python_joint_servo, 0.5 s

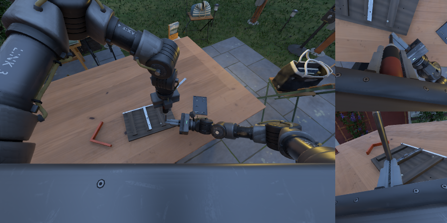R joints 38 31 -96 84 11 27 -138, 428 0 95, 16 98 -9, 99 -16 -1, 2. L joints 104 -3 -119 106 -58 5 37, 430 10 229, 1 0 -100, 34 -94 0, 32. Torso joints 833. Base. Head 0 60. Camera 117 0 752, 50 0 -87, 0 -100 0
right.servo_j([0.664, 0.547, -1.676, 1.467, 0.200, 0.475, -2.407])
right.gripper.move(0.002)
left.servo_j([1.810, -0.055, -2.070, 1.850, -1.021, 0.092, 0.647])
left.gripper.move(0.032)
torso.move(0.833)
base.move(0.000, 0.000, 0.000)
head.move(-0.001, 1.048)

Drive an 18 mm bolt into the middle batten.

right.servo_j([0.662, 0.554, -1.677, 1.471, 0.201, 0.479, -2.409])
right.gripper.move(0.013)
left.servo_j([1.811, -0.054, -2.069, 1.850, -1.021, 0.095, 0.646])
left.gripper.move(0.010)
head.move(0.001, 1.046)
